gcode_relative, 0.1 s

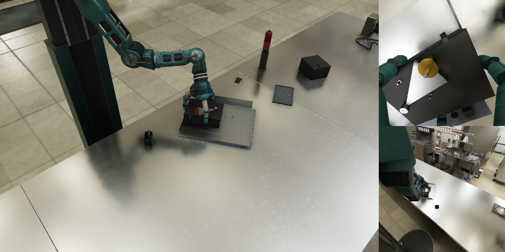R 448 274 63, 0 1 -100, -90 43 0, 125, tips 0 -71 153, 61 35 153, -61 35 153. Base. Camera 1175 -422 932, -55 47 -69, 66 75 0

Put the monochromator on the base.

G91 G1 X0.1 Y0.0 Z-0.6 A0.0 B0.0 C0.0 S109.6
M100 (middle) 0.0 -1.0 0.0
